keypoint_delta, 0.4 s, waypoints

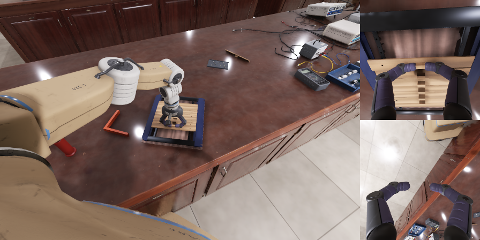R 509 281 99, 0 100 0, -79 0 61, 39, tips 0 -28 130, 0 27 131. L -32 621 472, 2 100 -1, -99 2 14, 13, tips 0 16 130, 0 -14 130. Base. Head 28 50. Camera 648, 0 77 64, 100 0 0

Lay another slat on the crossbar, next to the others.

R500500500504500497497500502t500500500i500500500 L503503501506499499481501502t500495498i500508496
